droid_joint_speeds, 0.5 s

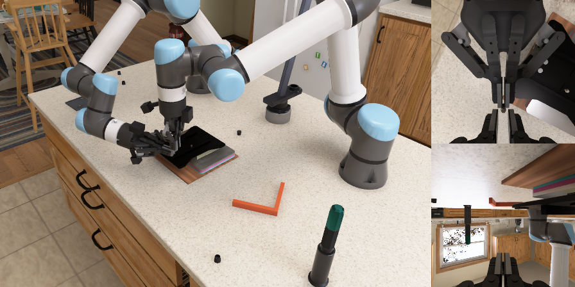R joints 10 43 82 62 22 25, 559 37 116, -50 85 -16, -86 -50 0, 2. L joints 23 18 98 116 90 -37, 544 65 154, 0 0 -100, -87 -50 1, 12. Camera 1036 817 761, -54 -62 -57, -76 65 1

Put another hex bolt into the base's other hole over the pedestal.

[0.00, 0.00, 0.00, 0.00, 0.00, 0.00, 1.00, 0.00, 0.01, 0.01, 0.02, 0.00, 0.00, 0.86]
